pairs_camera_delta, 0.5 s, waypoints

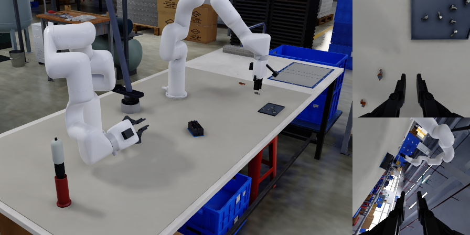R -144 31 1545, 68 -41 61, -45 -89 -9, 22. L 454 -181 2096, -2 91 41, -57 33 -75, 22. Camera 788, 2 -91 -41

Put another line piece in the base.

R: position x=+0 y=+0 z=+0 | L: position x=+13 y=-15 z=+118 rotation rx=+0.3 ry=-7.7 rz=-3.9
